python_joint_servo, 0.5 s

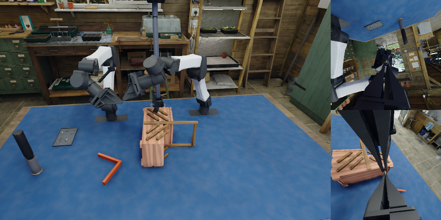R joints -15 -24 115 56 38 98, 337 -208 285, 53 68 -51, 84 -32 44, 1. L joints 50 29 52 41 45 -51, 339 -185 297, -16 -92 -37, 85 -32 43, 6. Camera 1113 -134 744, -82 14 -55, 15 99 2
right.servo_j([-0.265, -0.413, 2.002, 0.981, 0.656, 1.716])
right.gripper.move(0.001)
left.servo_j([0.875, 0.506, 0.902, 0.713, 0.784, -0.885])
left.gripper.move(0.006)

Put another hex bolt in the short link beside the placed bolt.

right.servo_j([-0.270, -0.413, 2.002, 0.983, 0.651, 1.709])
right.gripper.move(0.016)
left.gripper.move(0.000)
